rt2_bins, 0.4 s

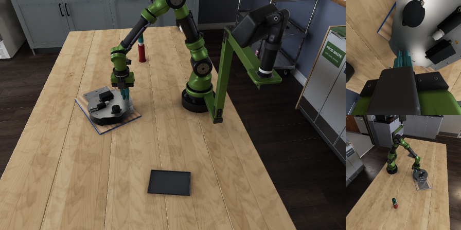R 350 10 80, -1 -8 -100, 99 -13 0, 6. Camera 250 957 765, -9 -75 -65, -99 13 0

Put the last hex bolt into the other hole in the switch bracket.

0 128 128 122 128 128 128 255
